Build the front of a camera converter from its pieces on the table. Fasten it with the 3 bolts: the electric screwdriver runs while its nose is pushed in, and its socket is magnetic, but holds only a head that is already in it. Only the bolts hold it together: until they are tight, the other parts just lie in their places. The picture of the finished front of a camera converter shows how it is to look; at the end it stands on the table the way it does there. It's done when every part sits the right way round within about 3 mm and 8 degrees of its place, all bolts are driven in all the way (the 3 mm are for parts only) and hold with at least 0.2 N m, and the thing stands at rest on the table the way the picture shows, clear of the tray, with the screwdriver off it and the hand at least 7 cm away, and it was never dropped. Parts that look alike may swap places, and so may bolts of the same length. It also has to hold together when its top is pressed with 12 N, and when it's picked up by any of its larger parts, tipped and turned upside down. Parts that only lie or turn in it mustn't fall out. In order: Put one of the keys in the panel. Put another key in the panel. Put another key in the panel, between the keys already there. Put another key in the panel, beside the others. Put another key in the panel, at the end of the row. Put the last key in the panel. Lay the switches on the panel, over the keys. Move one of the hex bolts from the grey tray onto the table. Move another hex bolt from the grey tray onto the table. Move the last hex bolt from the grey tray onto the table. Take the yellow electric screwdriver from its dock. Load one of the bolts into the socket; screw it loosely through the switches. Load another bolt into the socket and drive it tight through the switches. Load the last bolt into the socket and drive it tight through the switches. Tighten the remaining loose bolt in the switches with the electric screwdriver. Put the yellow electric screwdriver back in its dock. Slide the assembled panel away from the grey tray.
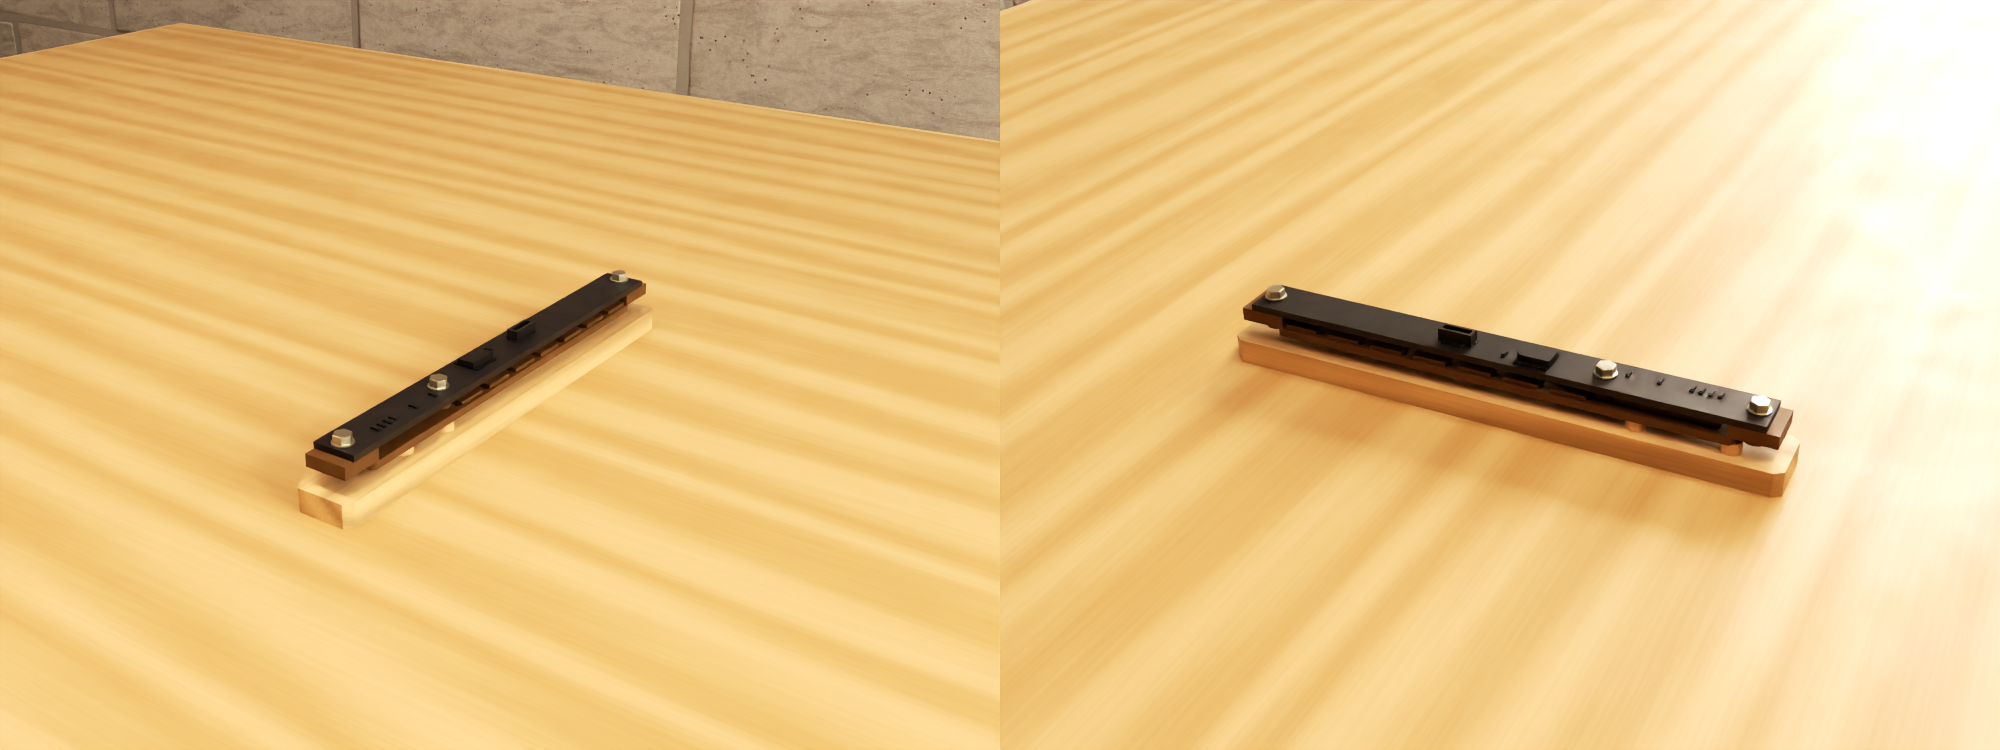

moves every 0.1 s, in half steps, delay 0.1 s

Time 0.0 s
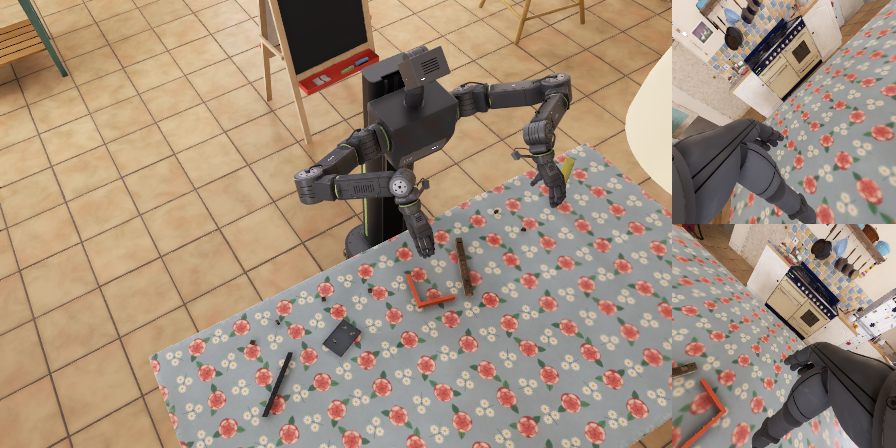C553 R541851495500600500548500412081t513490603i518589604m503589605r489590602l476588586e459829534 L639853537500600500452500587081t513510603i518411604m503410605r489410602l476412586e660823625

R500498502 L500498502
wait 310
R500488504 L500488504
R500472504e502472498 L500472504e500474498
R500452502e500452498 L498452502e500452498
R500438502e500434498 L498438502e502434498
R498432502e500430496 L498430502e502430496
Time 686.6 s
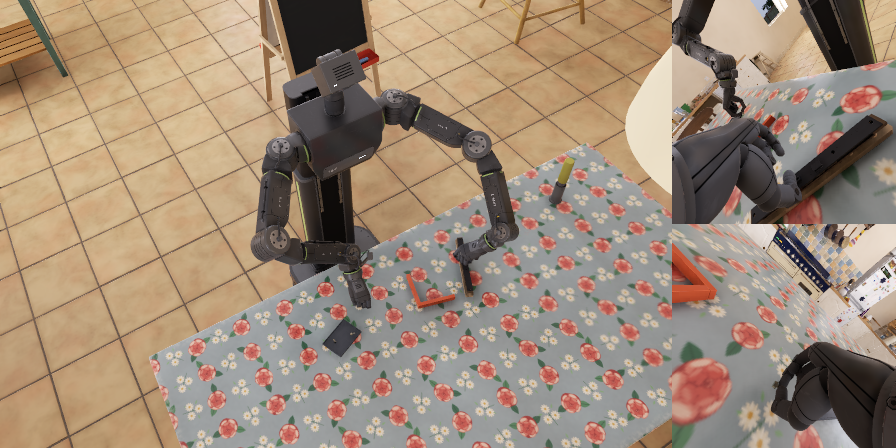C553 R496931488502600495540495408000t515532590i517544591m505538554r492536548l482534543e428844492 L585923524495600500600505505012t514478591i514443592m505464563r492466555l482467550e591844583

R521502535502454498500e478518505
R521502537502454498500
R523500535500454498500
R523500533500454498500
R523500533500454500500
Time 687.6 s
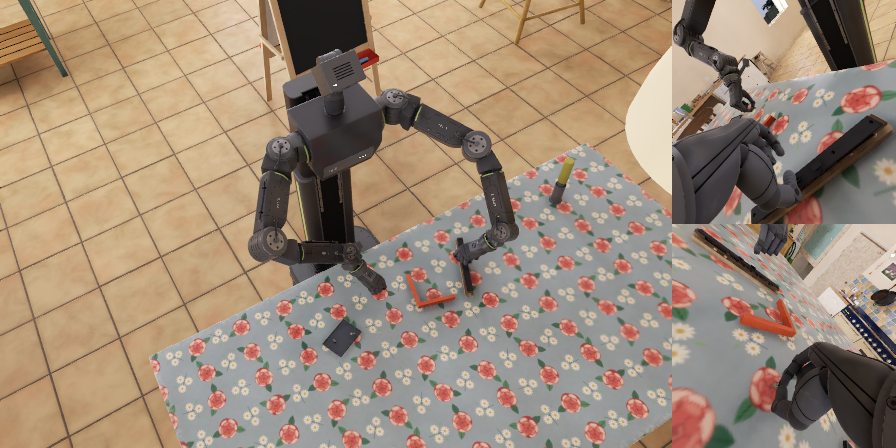C553 R507932503505600498590495456000t515532590i517544591m505538554r492536548l482534543e426845493 L585923524495600500600505505012t514478591i514443592m505464563r492466555l482467550e591844583

R521502535500454500500
R521502535500454500500
R521502535502454500500
R521500535500454500500
R521500533500456500500
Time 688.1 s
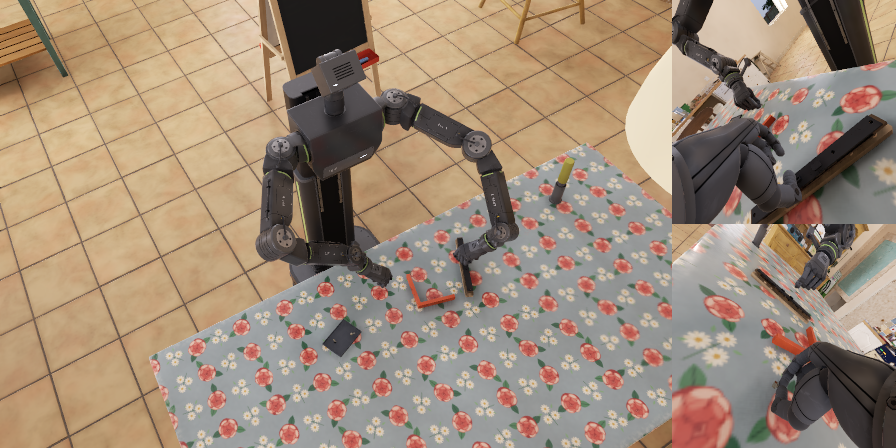C553 R512933510505600500599495491000t515533590i517544591m505538554r492536548l482534543e432842492 L585923524495600500600505505012t514478591i514443592m505464563r492466555l482467550e591844583

R519502529500458500500
R515506525500464500500
R509508518500472500500
R506512512
R504514508
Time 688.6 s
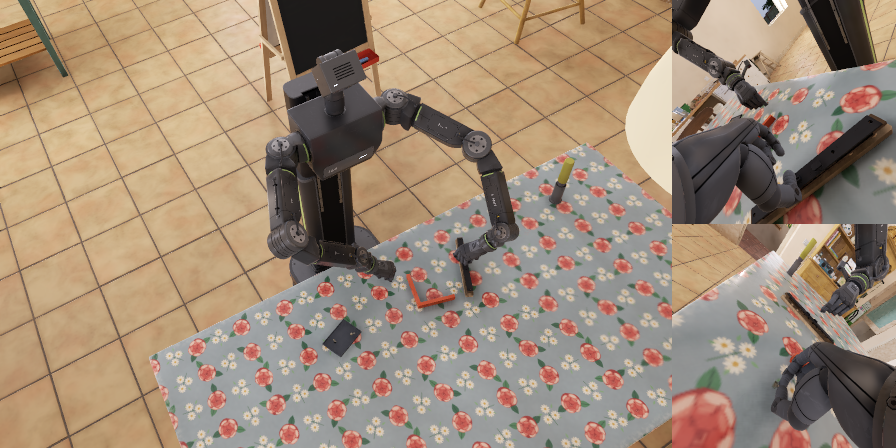C553 R516935516505600501598495519000t515533590i517544591m505538554r492536548l482534543e442839492 L585923524495600500600505505012t514478591i514443592m505464563r492466555l482467550e591844583

R502516508
R500516504t500503498
R500516502
R498516500
hold
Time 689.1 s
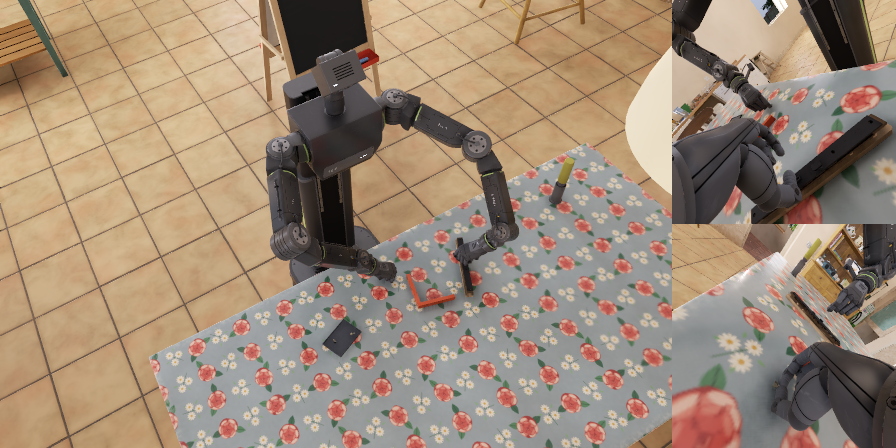C553 R517938517505600501598495520000t515532590i517544591m505538554r492536548l482534543e443842492 L585923524495600500600505505012t514478591i514443592m505464563r492466555l482467550e591844583

hold
R498502502i500497499
hold
hold
hold
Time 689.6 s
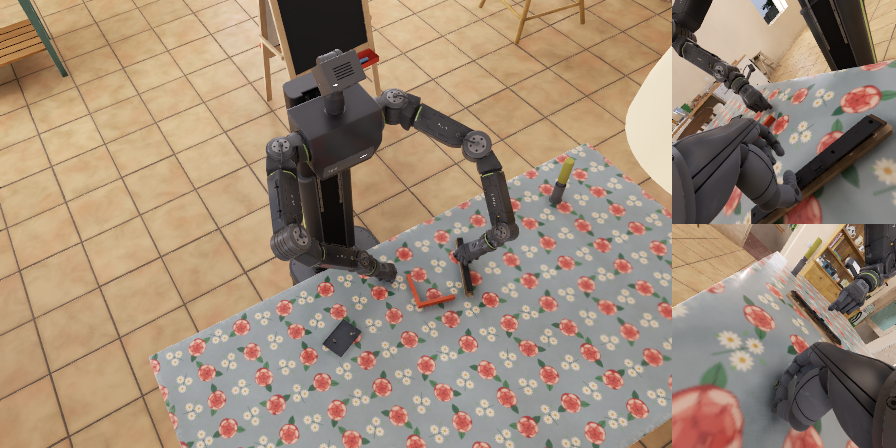C553 R517939517505600501598495520000t515532590i516544591m505538554r492536548l482534543e443843493 L585923524495600500600505505012t514478591i514443592m505464563r492466555l482467550e591844583

hold
hold
Rt501502499i500498499
Rt500501500i500499500
Rt500499500i500501500
Rt500498500i500502500
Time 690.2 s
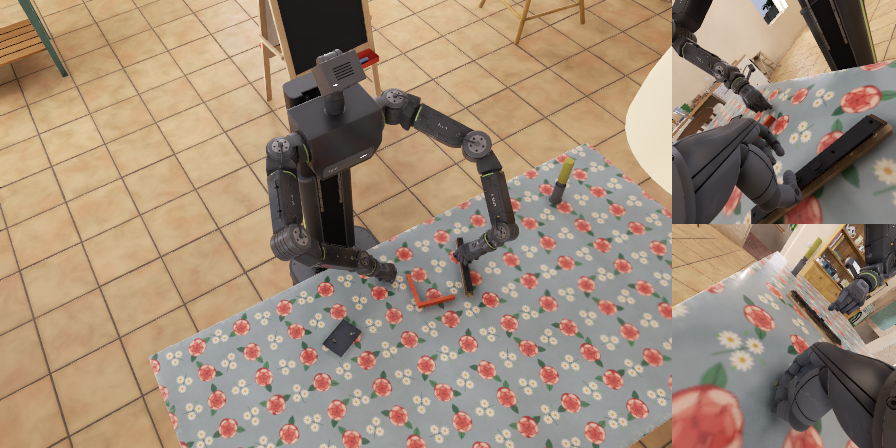C553 R517939517505600501598495520000t515532590i516544591m505538554r492536548l482534543e443843493 L585923524495600500600505505012t514478591i514443592m505464563r492466555l482467550e591844583

Rt500497500i500503500
Rt500497500i500503500
Rt500494500i499507500m500499502r500500501l500500501
Rt500496500i499507500m500499505r500498503l500500503
Ri499505500m500499506r500498505l500499502
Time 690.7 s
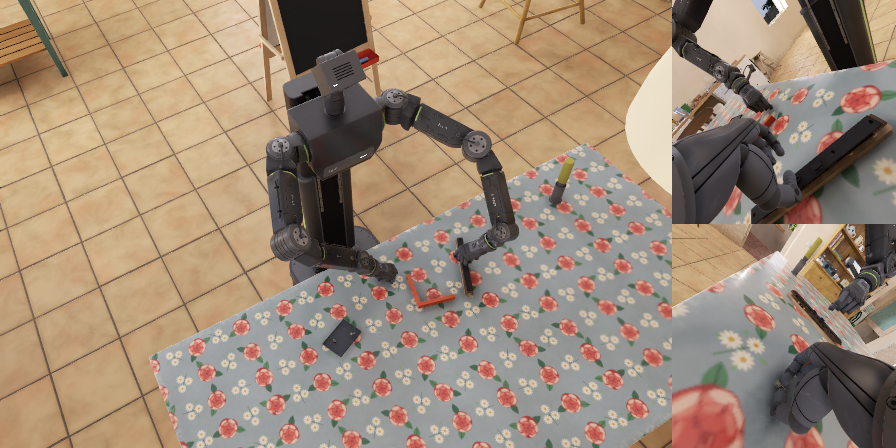C553 R517939517505600501598495520002t514528590i516548591m505538554r492536548l482534544e443843493 L585923524495600500600505505012t514478591i514443592m505464563r492466555l482467550e591844583

Rm500500505l501498503
Rm500500504r500500503l501499503
Rr500500503l501499502
Rr500500502
Rm500500501r500500502l500500502
hold
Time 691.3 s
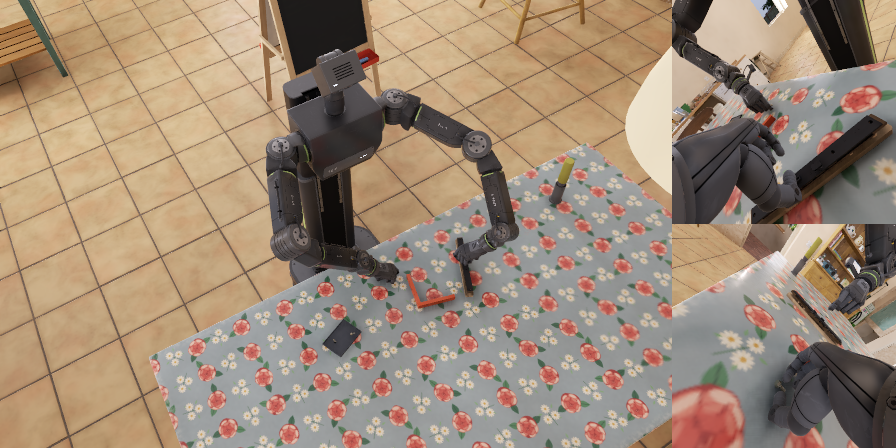C553 R517939517505600501598495520007t514525590i515553592m505536562r492534555l482532549e443843493 L585923524495600500600505505012t514478591i514443592m505464563r492466555l482467550e591844583

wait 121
R498496502
R500478502
R498458500
R494434494
R490426490500506500500t500497500i499504500
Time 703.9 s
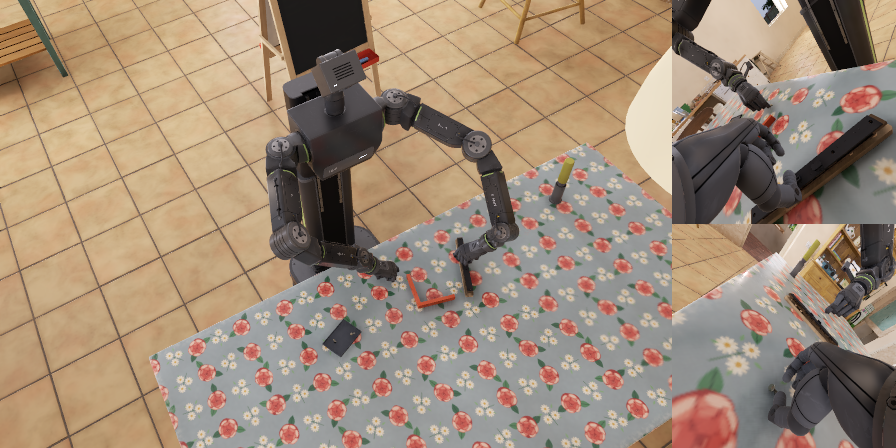C553 R517935517505600501598495520007t514525590i515553592m505536562r492534556l482533550e443840492 L585923524495600500600505505012t514478591i514443592m505464563r492466555l482467550e591844583

R485440483502520500500
R481464479502534500500
R477484475500544500500i500501500e454510498
R475492475500546500500
R471498473500548500500e446536502
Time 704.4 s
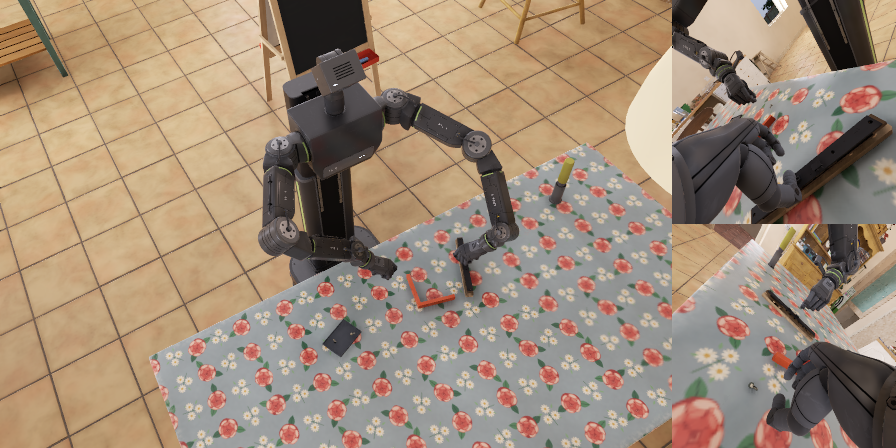C553 R513925512505600501600495499012t514523590i514557592m505536562r492534556l482533550e436833491 L585923524495600500600505505012t514478591i514443592m505464563r492466555l482467550e591843583

R471502473500548500500
R469502469500548500500
R471500467498546500500
R471504469498546500500
R471504469498546500500
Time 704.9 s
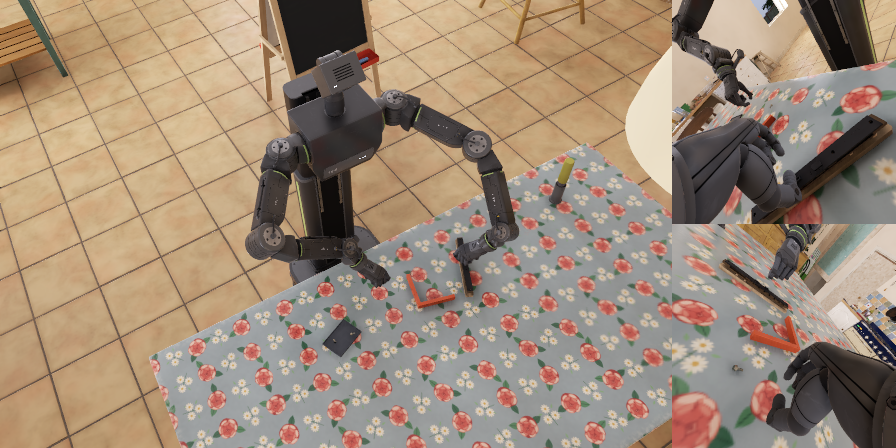C553 R507925505505600499593495463012t514523590i514557592m505536562r492534556l482533550e425840492 L585923524495600500600505505012t514478591i514443592m505464563r492466555l482467550e592844584

R471502469500546500500
R471500469500546500500
R471502469500548500500
R469504469498548500500e492514506
R469502471498548500500
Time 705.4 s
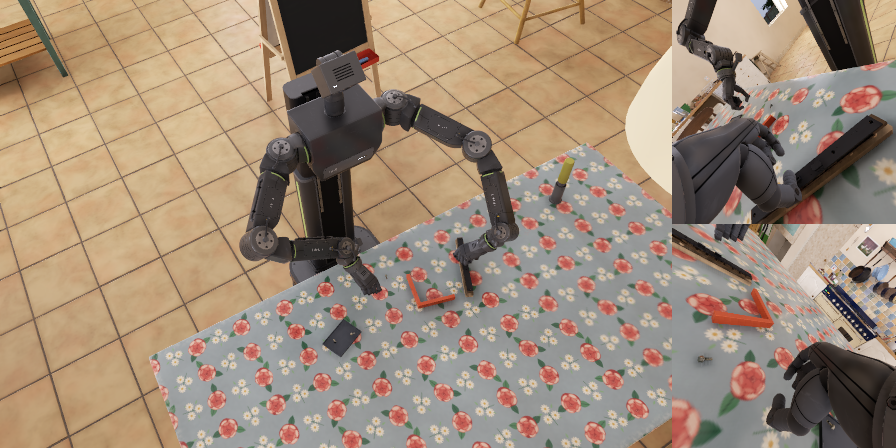C553 R500926498504600497574495433012t514523590i514557592m505536562r492534556l482533550e419845494 L585923524495600500600505505012t514478591i514443592m505464563r492466555l482467550e592844584

R471500471498546500500
R471502471500546500500
R471502471500546500500
R471502471500546500500e508504498
R471500469498548500500
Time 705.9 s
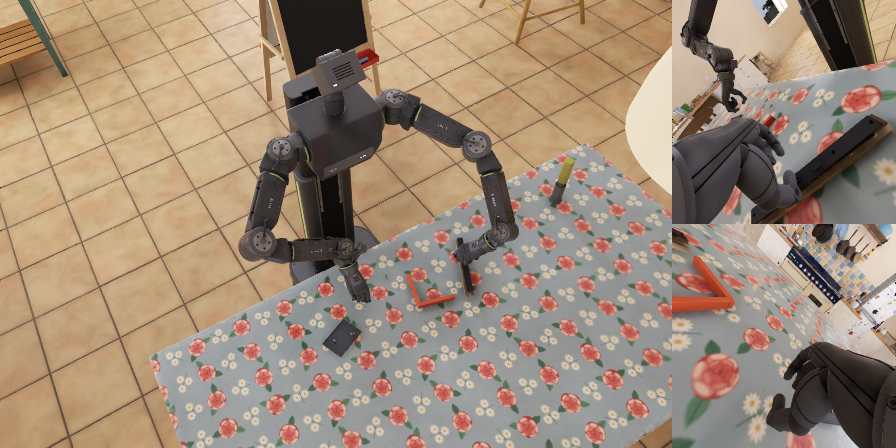C553 R494927491503600496545495411012t514523590i514557592m505536562r492534556l482533550e417848495 L585923524495600500600505505012t514478591i514443592m505464563r492466555l482467550e591844583

R473500469498548500500e516500497
R475500469498546500500
R473500469500546502500
R471502469500546502500e514500498
R471502469500548500500e530476489
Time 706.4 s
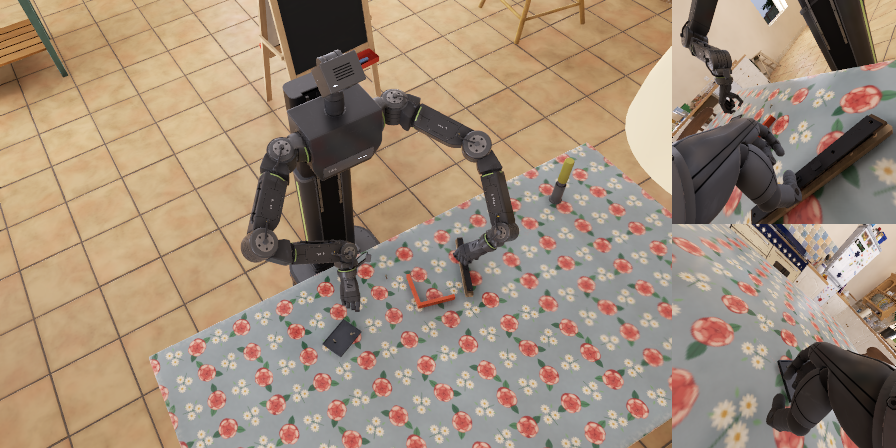C553 R488927484501600495510495401012t514523590i514557592m505536562r492534556l482533550e419849495 L585923524495600500600505505012t514478591i514443592m505464563r492466555l482467550e592844583

R471502469500548500500e547456484
R471500469498548500500e551450484
R471498467498546502500e546456488
R471500469500546502500e542466491
R471502471500546502500e536474495
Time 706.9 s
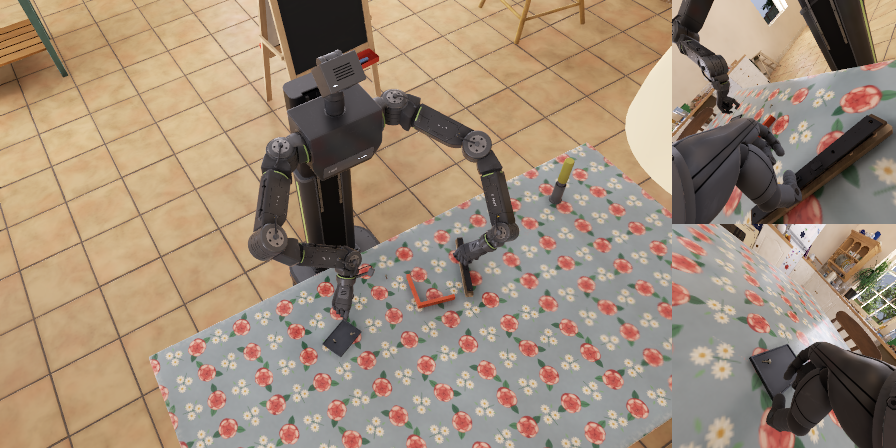C553 R481928477500600495474495403012t514523590i514557592m505536562r492534556l482533550e427841492 L585923524495600500600505505012t514478591i514443592m505464563r492466555l482467550e592844583

R471500471500548502500e532480497
R473500469500548500500e530484499
R473502469500548500500e526488499
R473500469500546500500e522490499
R471500471500546500500e520496499
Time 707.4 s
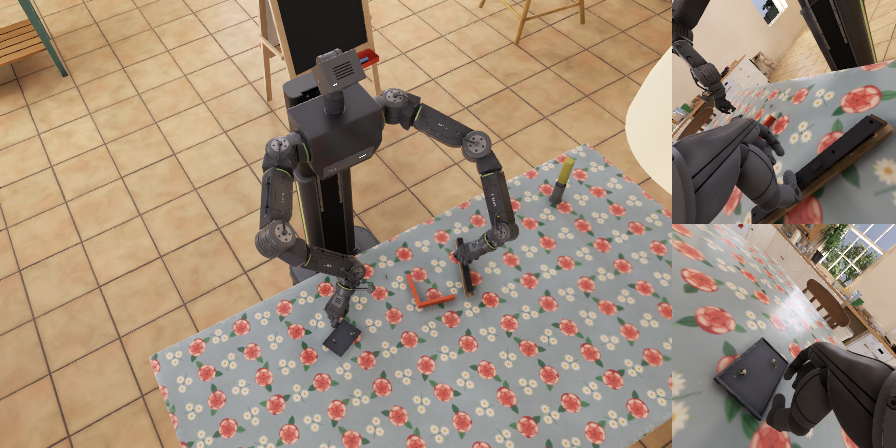C553 R475928470498600496441495419012t514523590i514557592m505536562r492534556l482533550e433836491 L585923524495600500600505505012t514478591i514443592m505464563r492466555l482467550e591843583

R471500471500546502500e518498501
R473498471500544500500e518498501
R477498475500540500500
R483500481500530500500e514502500
R488498488500520500500
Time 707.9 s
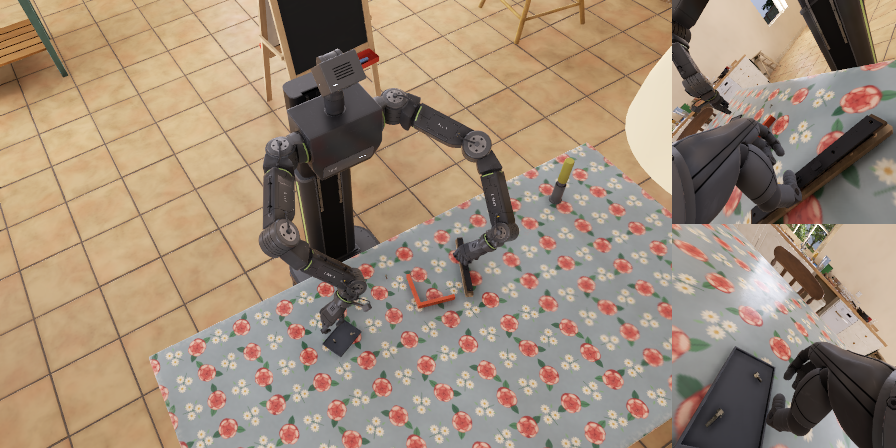C553 R469929463496600497418495443012t514523590i514557592m505536562r492534556l482533550e436835491 L585923524495600500600505505012t514478591i514443592m505464563r492466555l482467550e591843583

R492498494500512500500
R494498496500508500500
R494500498500506500500
R494500498500506500500
R496498496500506500500e510500500
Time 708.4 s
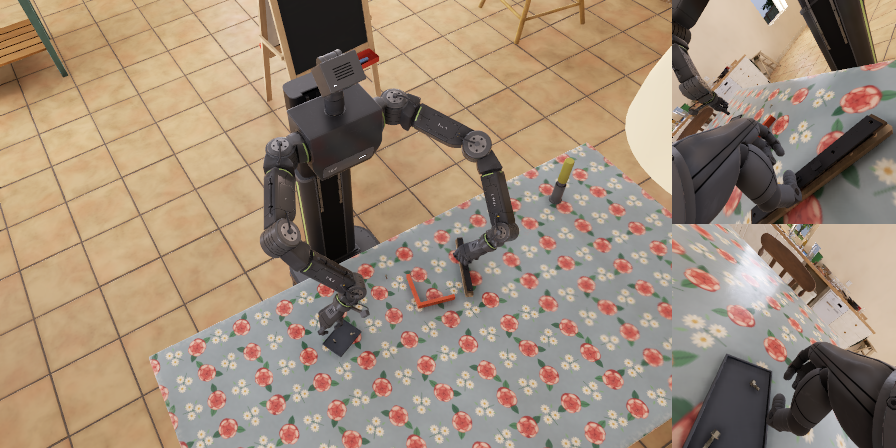C553 R468929462496600498413495450012t514523590i514557592m505536562r492534556l482533550e437836491 L585923524495600500600505505012t514478591i514443592m505464563r492466555l482467550e592844583

R496498496
hold
R498498502498502500500
hold
hold
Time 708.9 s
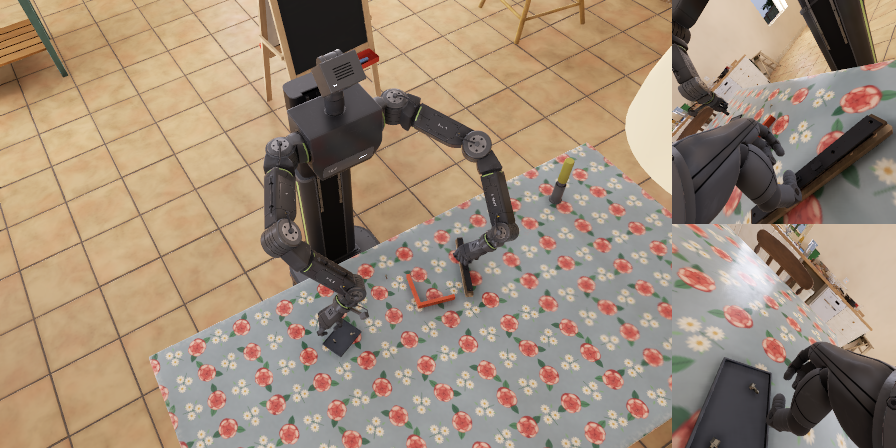C553 R468929461496600498412495453012t514523590i514557592m505536562r492534556l482533550e437835491 L585923524495600500600505505012t514478591i514443592m505464563r492466555l482467550e591844583

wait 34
R498500500t500501500i500498500
R502508494500498500500i500499499
R506520488502494502500t500505499i500495498m500500499r500500499l500500499
R509528484502492502500t501509497i502491496m500500497r500500497l500500498
R509532484500492500500t501512495i502489495l501500498
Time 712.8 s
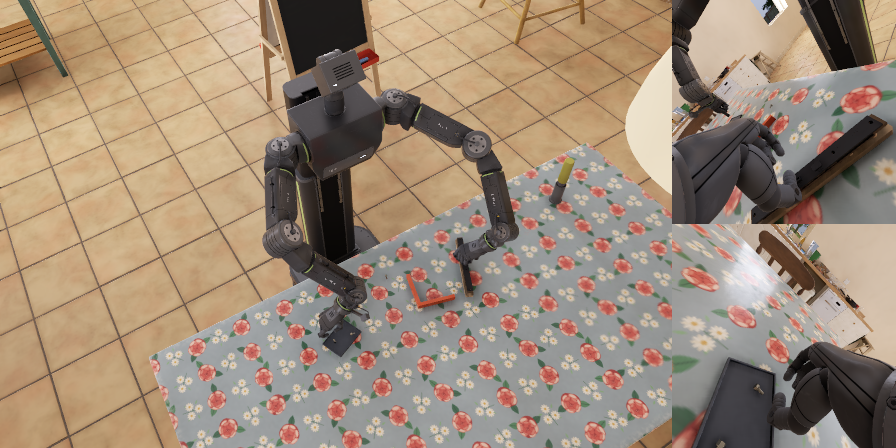C553 R468931460495600498413495451008t514525590i515554590m505536562r492534555l482533550e439837491 L585923524495600500600505505012t514478591i514443592m505464563r492466555l482467550e591844583

R506528488500494500500t501510496i502491496m500500497l501500498
R502522494t501507498i501494499m500500497r500500498l501500498
R500516498t499492503i498507504m500500502r500500502l500500502
R498516500t499491504i498508505m500500504r500500502 L498498502
R498514500
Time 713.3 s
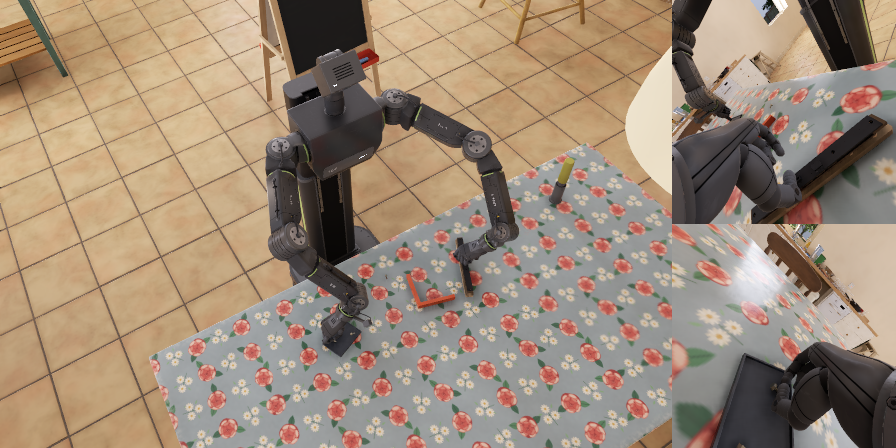C553 R469937457495600498414495449000t515532588i516548589m505536559r492534553l483533548e442842492 L585923524495600500600505505012t514478591i514443592m505464563r492466555l482467550e591844583

R498514502r500500502
R498510502
hold
hold
hold
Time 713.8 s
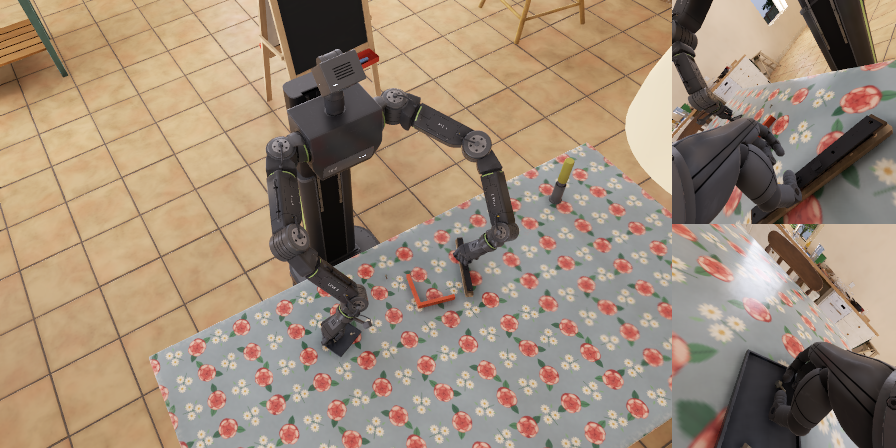C553 R469939457495600498414495449006t515526590i515553591m505536562r492534556l483533550e442844493 L585923524495600500600505505012t514478591i514443592m505464563r492466555l482467550e591844583

Rt500499501
hold
hold
Rt500499502
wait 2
R500502502
Rt500503501i500495500
hold
Rt500503500
Rt500503500i500495500
hold
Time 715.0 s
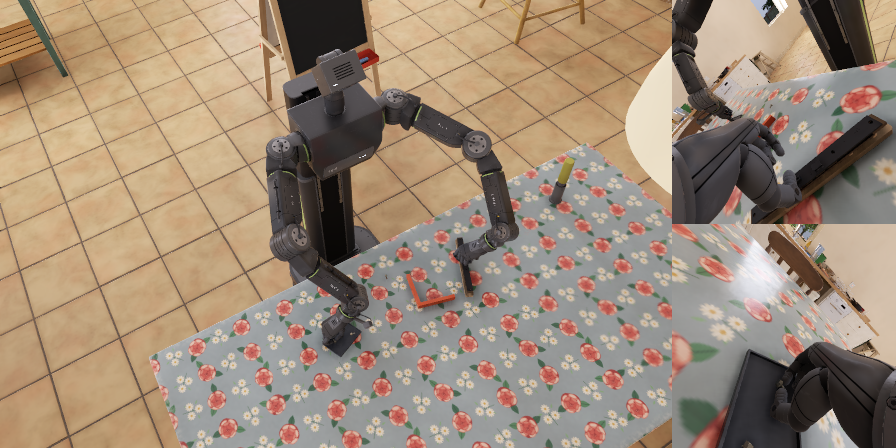C553 R470939457495600498414495449000t514530590i515548591m505536562r492534556l483533550e443844493 L585923524495600500600505505012t514478591i514443592m505464563r492466555l482467550e591844583

Rt500502500i500496500
Rt500503500i500496500
Ri500499500
Rt501500500r500500499
Rt501502498i501497498m500500498r500500497l500500498
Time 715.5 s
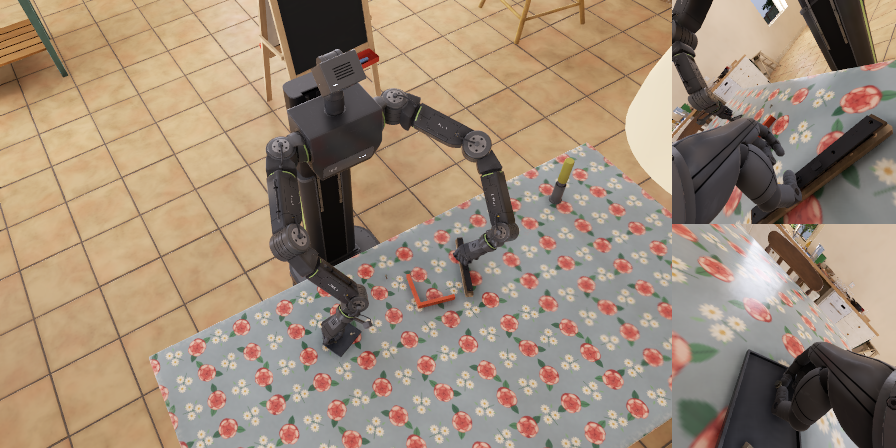C553 R470939457495600498414495449000t514532590i516545591m505536562r492534556l483533550e443844493 L585923524495600500600505505012t514478591i514443592m505464563r492466555l482467550e591844583

Rm500500497
Rt501503499i501496499
Rm500500497r500500498l500500498
Ri500497499m500500497r500500498
Rt500503499r500500498l500500498
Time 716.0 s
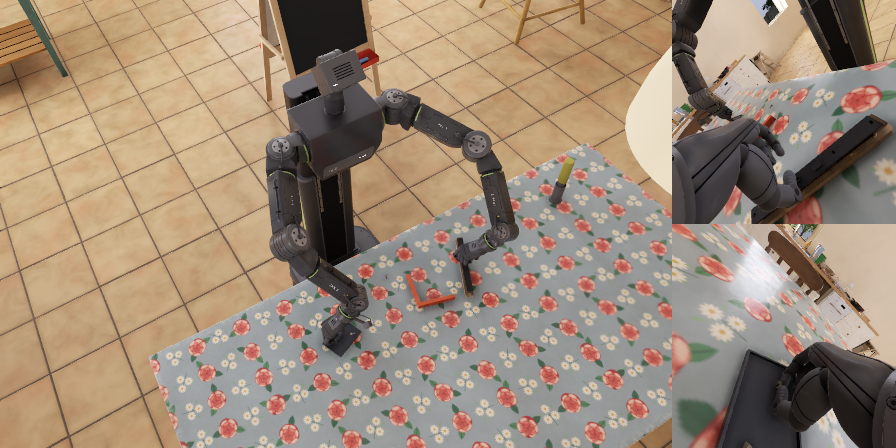C553 R470939457495600498414495449000t515532590i517544591m505537558r492534552l482533547e443844493 L585923524495600500600505505012t514478591i514443592m505464563r492466555l482467550e591844583

Rm500500497r500500498l500500498
R498500502r500500498
Rl500501499
Rm500501499r499501499l500501499
Rm500501499
Rl500501499
Rr500501499
hold
Rr500501499
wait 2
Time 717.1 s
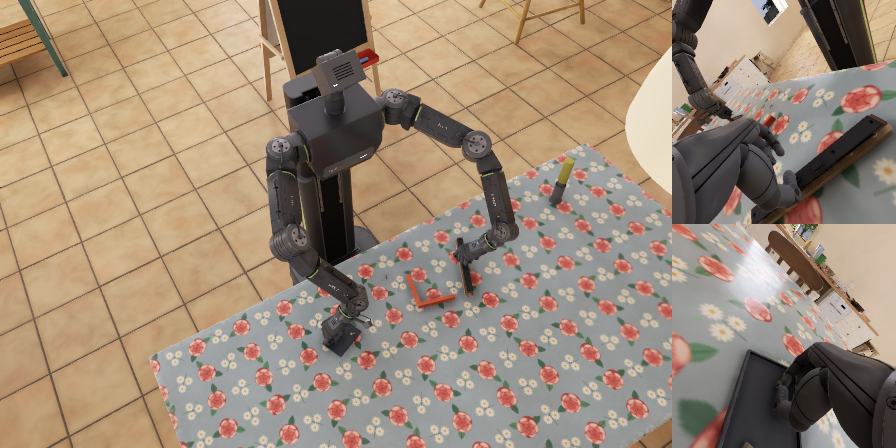C553 R470939457495600498414495449000t515532590i516544591m506538554r492535548l482534544e442844493 L585923524495600500600505505012t514478591i514443592m505464563r492466555l482467550e591844583

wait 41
R500492502
R500478502
R502468504500496500500t501503499e498474496
R506468510500488500500i501496498
R509478516500478500500
